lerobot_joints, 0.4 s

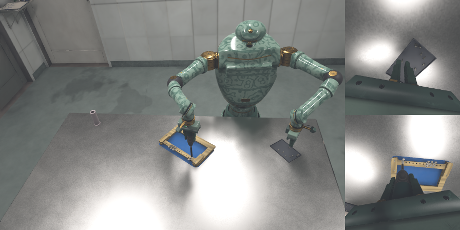R joints 102 45 -80 69 -136 121 1, 620 -356 184, 2 0 -100, -33 -94 0, 35. L joints 107 38 -112 93 -112 83 -92, 545 214 48, 0 1 -100, 85 -52 -1, 11. Torso joints 231. Base. Camera 1646 -253 1282, -74 -13 -66, -8 99 -11
{"right_j1.pos": 102.3, "right_j2.pos": 45.0, "right_j3.pos": -79.9, "right_j4.pos": 68.7, "right_j5.pos": -136.1, "right_j6.pos": 121.4, "right_j7.pos": 1.4, "right_grip.pos": 32, "left_j1.pos": 106.7, "left_j2.pos": 38.1, "left_j3.pos": -112.4, "left_j4.pos": 93.2, "left_j5.pos": -112.0, "left_j6.pos": 83.1, "left_j7.pos": -91.6, "left_grip.pos": 10, "t1.pos": 230.6, "forward.pos": 0.0, "left.pos": 0.0, "turn_left.pos": 0.0}

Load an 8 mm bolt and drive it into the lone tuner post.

{"right_j1.pos": 102.2, "right_j2.pos": 45.0, "right_j3.pos": -79.9, "right_j4.pos": 68.5, "right_j5.pos": -136.1, "right_j6.pos": 121.2, "right_j7.pos": 1.3, "right_grip.pos": 23, "left_j1.pos": 106.7, "left_j2.pos": 38.2, "left_j3.pos": -112.4, "left_j4.pos": 93.2, "left_j5.pos": -112.0, "left_j6.pos": 83.1, "left_j7.pos": -91.5, "left_grip.pos": 10, "t1.pos": 230.8, "forward.pos": 0.0, "left.pos": 0.1, "turn_left.pos": 0.0}
